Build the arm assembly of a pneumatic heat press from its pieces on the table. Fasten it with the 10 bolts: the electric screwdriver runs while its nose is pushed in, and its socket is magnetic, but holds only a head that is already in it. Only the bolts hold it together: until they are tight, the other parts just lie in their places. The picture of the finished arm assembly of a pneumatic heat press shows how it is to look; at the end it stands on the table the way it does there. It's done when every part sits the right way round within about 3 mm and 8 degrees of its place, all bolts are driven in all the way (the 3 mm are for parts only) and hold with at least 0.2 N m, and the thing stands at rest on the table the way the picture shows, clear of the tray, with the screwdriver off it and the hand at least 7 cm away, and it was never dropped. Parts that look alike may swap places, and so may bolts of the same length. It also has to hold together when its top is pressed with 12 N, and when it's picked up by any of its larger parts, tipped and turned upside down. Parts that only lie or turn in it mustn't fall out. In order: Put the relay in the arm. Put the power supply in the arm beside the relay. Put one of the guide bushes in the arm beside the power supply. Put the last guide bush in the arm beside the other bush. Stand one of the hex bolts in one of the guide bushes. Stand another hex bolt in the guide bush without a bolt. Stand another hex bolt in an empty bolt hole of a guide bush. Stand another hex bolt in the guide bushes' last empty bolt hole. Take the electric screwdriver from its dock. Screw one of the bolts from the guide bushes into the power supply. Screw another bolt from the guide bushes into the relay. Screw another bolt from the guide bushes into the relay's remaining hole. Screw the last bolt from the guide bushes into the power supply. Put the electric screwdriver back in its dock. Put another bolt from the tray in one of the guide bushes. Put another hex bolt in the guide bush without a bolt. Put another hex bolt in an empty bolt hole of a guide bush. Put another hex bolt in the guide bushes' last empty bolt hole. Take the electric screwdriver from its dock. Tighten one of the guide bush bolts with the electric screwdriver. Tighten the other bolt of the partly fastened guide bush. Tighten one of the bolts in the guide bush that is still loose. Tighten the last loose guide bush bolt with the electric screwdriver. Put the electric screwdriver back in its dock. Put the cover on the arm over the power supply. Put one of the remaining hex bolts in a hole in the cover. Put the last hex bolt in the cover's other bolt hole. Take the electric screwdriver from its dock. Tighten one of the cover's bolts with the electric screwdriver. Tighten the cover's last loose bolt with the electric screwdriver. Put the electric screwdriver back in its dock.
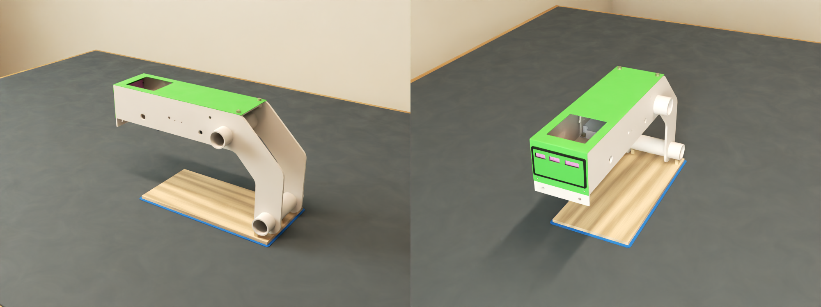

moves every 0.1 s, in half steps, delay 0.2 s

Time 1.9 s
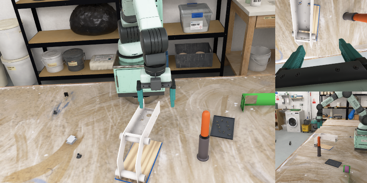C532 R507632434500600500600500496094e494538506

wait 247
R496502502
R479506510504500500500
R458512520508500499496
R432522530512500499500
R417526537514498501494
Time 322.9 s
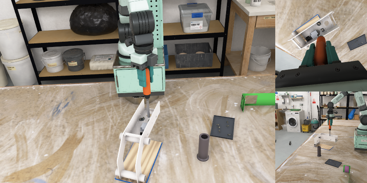C532 R499628463500600500568500573029e485524530

R500504500
hold
hold
hold
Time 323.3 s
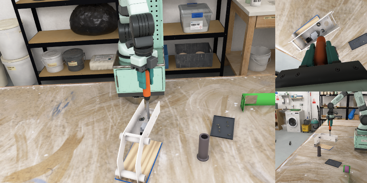C532 R499630463500600500568500573029e486524529

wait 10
R502500498
hold
R500502498
R500502500
R500504500
R500504500
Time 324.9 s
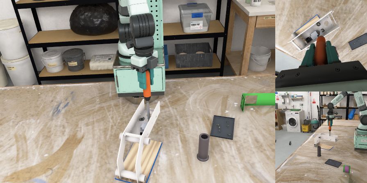C532 R499630463500600500568500573029e486525528

R500504500
R500504500
R500504500
R500498500
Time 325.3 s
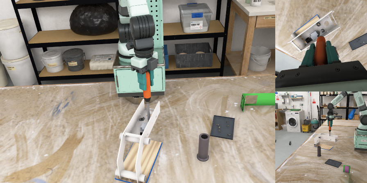C532 R499631463500600500568500573029e486525528

hold
hold
hold
hold
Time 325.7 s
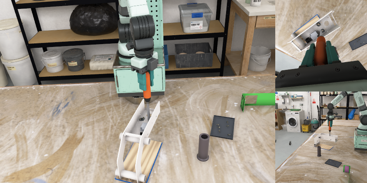C532 R499631463500600500568500573029e486525528

hold
hold
hold
R500500498
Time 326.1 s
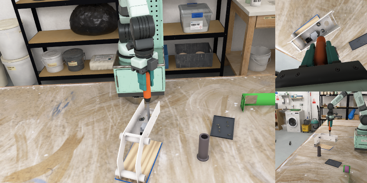C532 R499631463500600500568500573029e486525528

hold
R500502500
R502502502
R502502504
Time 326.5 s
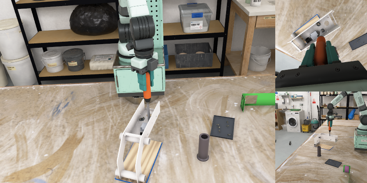C532 R499631463500600500568500573029e486525527

R501500506
hold
R496502502
hold
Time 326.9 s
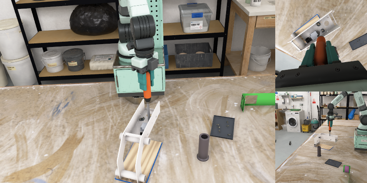C532 R499631463500600499568500573029e486525528

R496500500
R496500498
R498500496
hold
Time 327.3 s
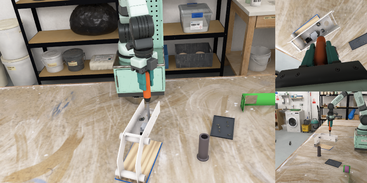C532 R499631463501600500568499573029e485525528

R502500498
R502500500
R500500502500486500500
R500500502500450500500
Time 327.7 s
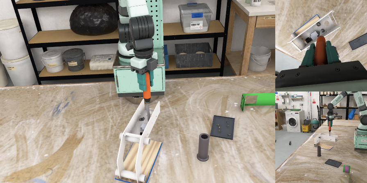C532 R499631463500600500568500573029e486525528

R500500502500420500500
R500500502500408500500
R500500500500408500500
R500500500500406502500
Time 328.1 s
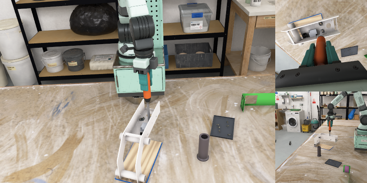C532 R499632463501600500525500597029e483525528

R500500500500406500500
R500500500500424500500
R500498500500460500500
hold
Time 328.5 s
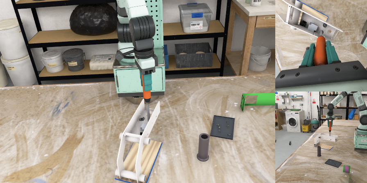C532 R499632463500600500461500592029e481525527

hold
hold
hold
R500490500
R500478500
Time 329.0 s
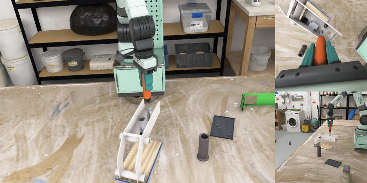C532 R499632463500600500456500590029e481525527

R500466500
R500462500
R500472500
R500488500
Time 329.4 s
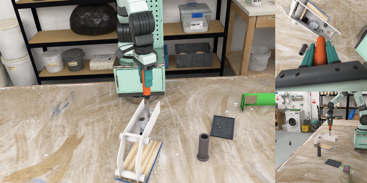C532 R499626463500600500457500590029e481524530

R500498500
hold
hold
hold
hold
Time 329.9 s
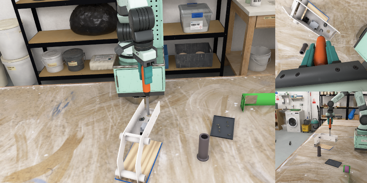C532 R499625463500600500457500590029e481524531

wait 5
R499498492
R495500470500504500500
R489502445500506500500
R483506419500510500500
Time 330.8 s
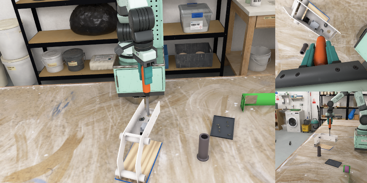C532 R498625461500600500457500591029e481525529

R480508411500510500500
R486510429500508500500
R490512453498506500500
R494514476
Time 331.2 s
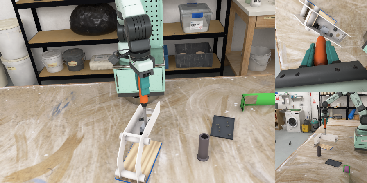C532 R495626444500600501464499593029e478532515

R497512492
R500508500
R500504502
hold
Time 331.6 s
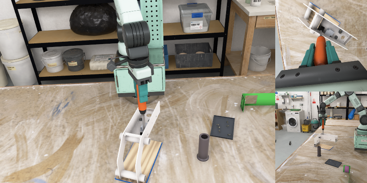C532 R494629441500600500465500594029e478534512

hold
hold
hold
hold
hold
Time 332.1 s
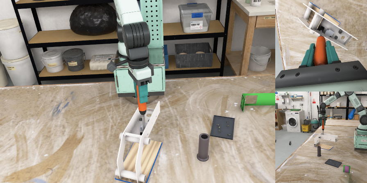C532 R494630441500600500465500594029e478534512

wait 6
R502500500
hold
R502500500
R502500500
R502502500
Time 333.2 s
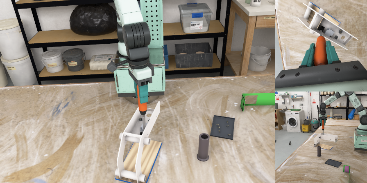C532 R494630441500600500465500594029e478534512

R500504500
R498504500
R498504500
R500504500
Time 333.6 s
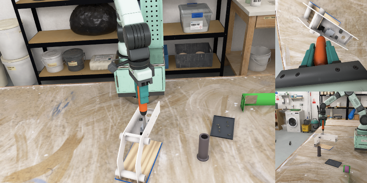C532 R495631441500600500465500594029e478534511

R500504500
R500504500
R500504500
R500504500
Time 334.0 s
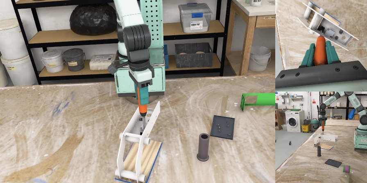C532 R494632441500600500465500594029e478534511

R500498500
hold
hold
hold
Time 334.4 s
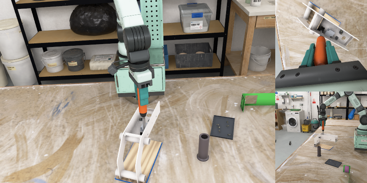C532 R494632441500600500465500594029e478534511

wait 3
R500500500
R500506500
R500512500
R500514500
hold
R500510502
hold
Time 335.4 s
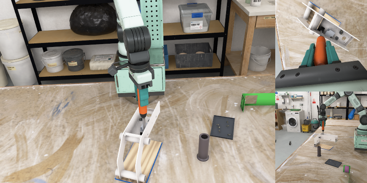C532 R494633441500600500465500594029e478535510

hold
hold
hold
hold
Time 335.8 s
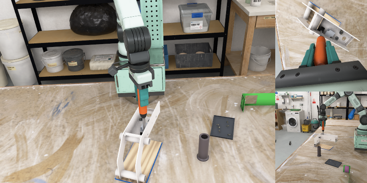C532 R494633441500600500465500594029e478535510

R500510500
hold
R500508500
hold
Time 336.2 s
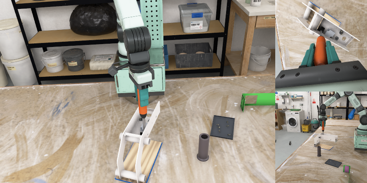C532 R494633441500600500465500594029e478535510

hold
hold
hold
R500510500
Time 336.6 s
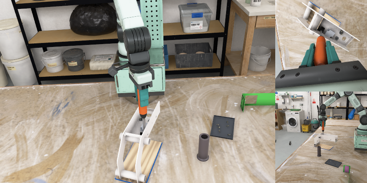C532 R494633441500600500465500594029e478535510

hold
R500508502
hold
hold
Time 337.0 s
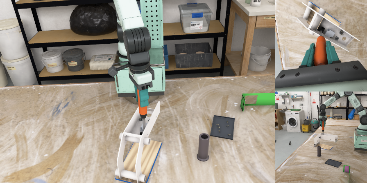C532 R494634441500600500465500594029e478535510

R500508500
hold
hold
R500510500
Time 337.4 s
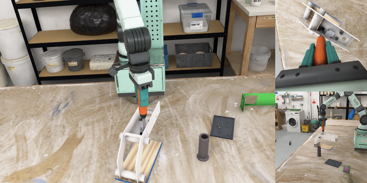C532 R494634441500600500465500594029e478535510

hold
hold
hold
hold
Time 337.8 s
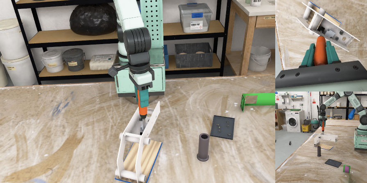C532 R494634441500600500465500594029e478535510

hold
hold
hold
hold
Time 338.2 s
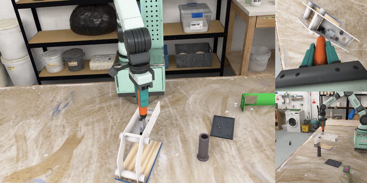C532 R494634441500600500463500593029e478535510

Re486504495
hold
R500504502
R500490502
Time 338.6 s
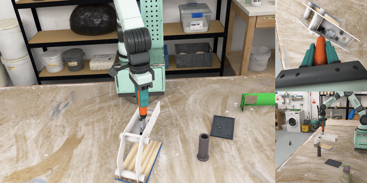C532 R494634441500600500465500594029e476535510

R500474502
R501466506502508500500
R499464512502518500500
R500478522500526500500
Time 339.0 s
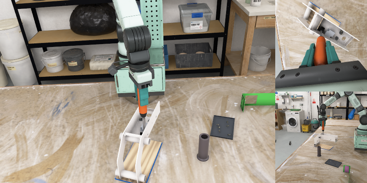C532 R494631441500600500465500594029e477534512

R500492528500532500500
R501496530500536500500
R499498530500536500500
R499498530500536500500
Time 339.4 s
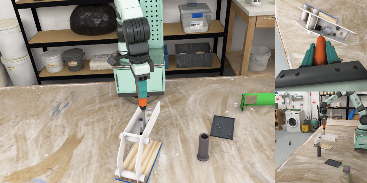C532 R494627446500600500485500599029e478530517

R499498532500536500500
R499496530500536500500
R499498530500536500500
R501498530500536500500
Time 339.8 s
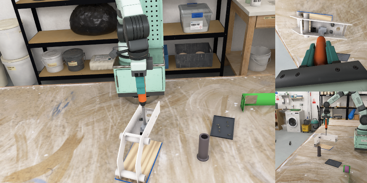C532 R494627453500600500512500599029e480527523

R501498530500536500500
R499498530502534500500
R499498530502536500500
R501498530500536500500
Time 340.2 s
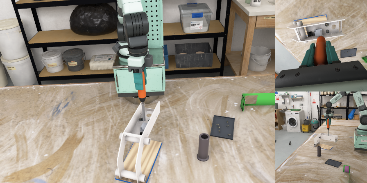C532 R494627459500600500538500592029e482525528

R500500528500536500500
R498502526500534500500
R498504524500528500500
R499508516500518500500
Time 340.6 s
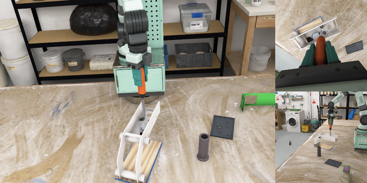C532 R494627465501600500562500579029e483523533

R501510506
R500510502
R500506500
hold
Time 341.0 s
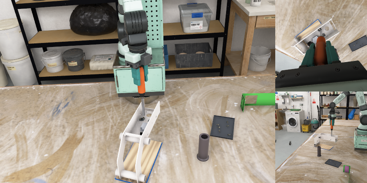C532 R494629468500600500570500572029e483523534

hold
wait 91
R498500500
hold
R498502500
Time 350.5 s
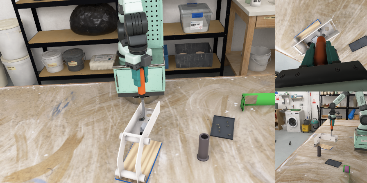C532 R494630468500600500570500572029e483523533

hold
R500504500
R500504500
R500504500
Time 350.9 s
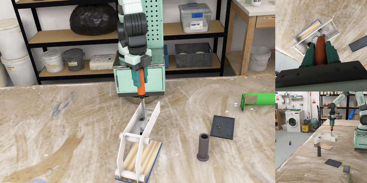C532 R493631468500600500570500572029e483523533

R500504500
R500504500
R500498500
hold
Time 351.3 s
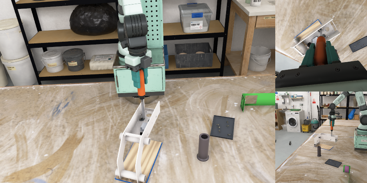C532 R493631468500600500570500572029e483523532

hold
hold
hold
hold
